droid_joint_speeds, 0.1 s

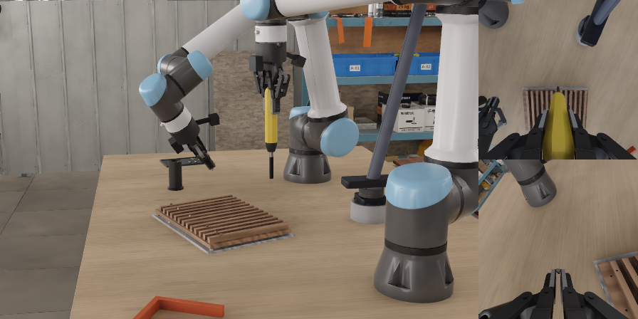R joints 15 14 109 86 101 13, 392 -240 111, -52 -34 -78, -18 94 -28, 6. L joints 51 -1 99 97 89 -107, 251 -39 298, -2 0 -100, -36 93 0, 29. Camera 569 1569 539, -14 -96 -23, -99 15 0

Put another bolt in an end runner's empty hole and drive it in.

[0.32, 0.36, -0.36, -0.33, -0.41, -0.42, 0.93, 0.00, 0.00, 0.00, 0.00, 0.00, 0.00, 0.77]
